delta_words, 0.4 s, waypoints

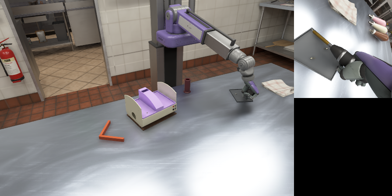R 534 690 1003, -41 90 -11, 91 39 -15, 0, tips 37 65 102, 19 31 76, 5 29 74, -8 26 68, -19 28 64. Base. Camera 711, -3 53 84, 100 6 0

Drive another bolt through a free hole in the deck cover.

R right 3 tipnear 1 ccw 1 tipright 3t498507495i501499478m501500498r500502485l504502498 B500500500
